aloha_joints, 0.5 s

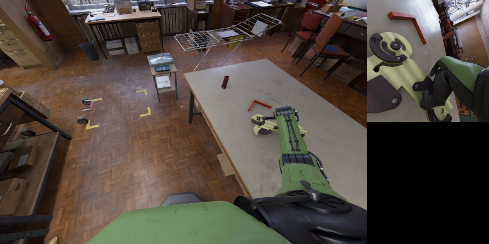R joints 26 42 54 -59 14, 495 -651 818, -29 -40 -87, 81 -58 -1, 28, tips 16 17 107, 16 77 108, 6 43 74, -10 40 66. Torso joints 702. Base. Head -5 54. Camera 123 -7 1448, 59 -5 -81, -9 -100 0
[0.446, 0.731, 0.951, -1.021, 0.242, 0.29, 0.016, 0.017, 0.107, 0.016, 0.077, 0.108, 0.006, 0.043, 0.074, -0.010, 0.040, 0.066, 0.702, 0.000, 0.000, 0.000, -0.086, 0.941]

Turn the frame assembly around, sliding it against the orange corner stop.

[0.447, 0.731, 0.952, -1.024, 0.241, 0.30, 0.016, 0.016, 0.106, 0.016, 0.077, 0.108, 0.006, 0.043, 0.074, -0.010, 0.041, 0.066, 0.702, 0.000, 0.000, 0.000, -0.087, 0.940]
